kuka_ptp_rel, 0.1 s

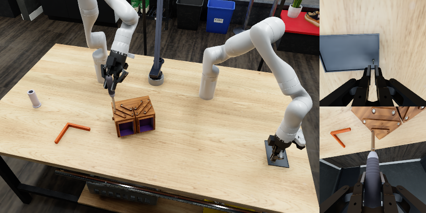R joints 24 10 -35 111 55 59 79, 447 -104 316, 65 -14 -75, 23 97 2, 29. L joints -33 46 15 90 -19 44 -35, 467 678 49, 6 0 -100, 100 3 6, 9. Camera 1250 296 1046, -69 -15 -70, -22 98 1

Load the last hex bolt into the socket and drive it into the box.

R: PTP_REL {A1 -0.02, A2 0.14, A3 0.07, A4 0.08, A5 0.19, A6 -0.16, A7 -0.14}
R: GRIP(0.0)
L: PTP_REL {A1 -0.82, A2 0.29, A3 -0.77, A4 0.73, A5 -0.62, A6 -1.58, A7 1.05}
L: GRIP(9.3)
